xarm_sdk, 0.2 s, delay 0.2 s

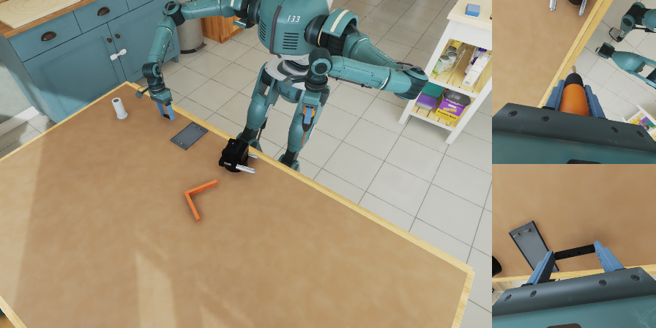R 478 -330 46, 8 28 -96, -11 -95 -29, 74. L 350 290 292, 0 0 -100, -94 -34 0, 35. Base. Camera 1122 616 1019, -50 -39 -77, -61 79 0
right.set_servo_cartesian([478.4, -330.2, 45.9, -163.2, -2.8, -7.5])
right.set_gripper_position(575)
left.set_servo_cartesian([350.3, 290.0, 291.9, 179.9, -0.1, -70.0])
left.set_gripper_position(274)
base.move(0.0, 0.0, 0.0)

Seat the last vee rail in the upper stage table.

right.set_servo_cartesian([468.6, -316.6, 45.9, -159.7, -28.9, 12.8])
right.set_gripper_position(498)
left.set_servo_cartesian([350.4, 289.7, 293.1, 179.9, -0.1, -70.0])
left.set_gripper_position(198)
base.move(0.0, -0.1, 0.0)
